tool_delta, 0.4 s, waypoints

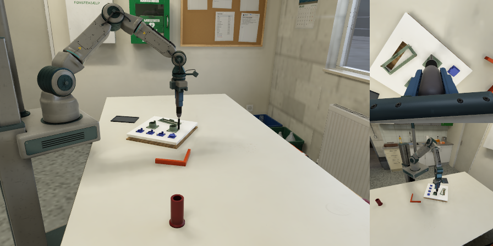R -23 390 1366, 1 100 1, 40 0 -92, 34. Base. Camera 569, 1 34 94, 100 -2 0

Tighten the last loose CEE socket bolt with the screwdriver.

R500490497492500500490
